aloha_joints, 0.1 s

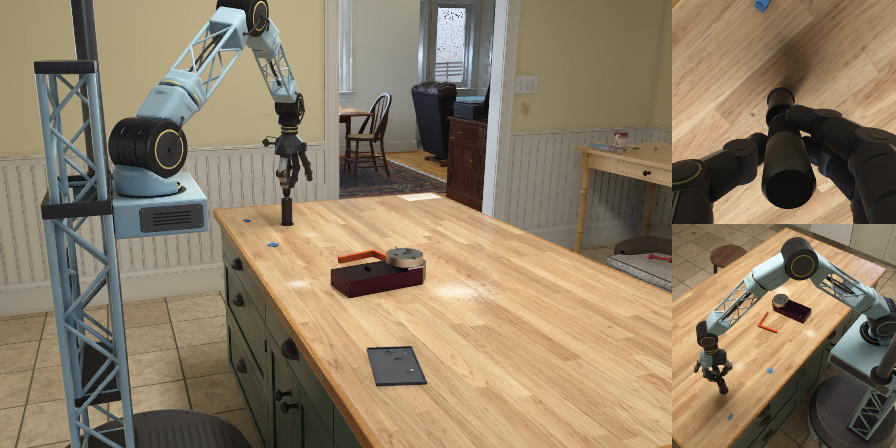R joints -41 46 12 87 -9 46 8, 557 582 913, -1 5 -100, 68 73 3, 20, tips 0 -23 175, 30 11 177, 0 20 178, -30 105 170. Torso joints 506. Camera -14 -1526 1362, 32 91 -26, 94 -33 0
[-0.711, 0.798, 0.209, 1.519, -0.149, 0.806, 0.135, 0.13, 0.000, -0.023, 0.175, 0.030, 0.011, 0.177, 0.000, 0.020, 0.178, -0.030, 0.105, 0.170, 0.506]

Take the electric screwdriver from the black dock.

[-0.707, 0.762, 0.216, 1.511, -0.141, 0.851, 0.131, 0.03, 0.000, -0.005, 0.168, 0.030, -0.005, 0.171, 0.000, 0.004, 0.172, -0.030, 0.098, 0.174, 0.506]
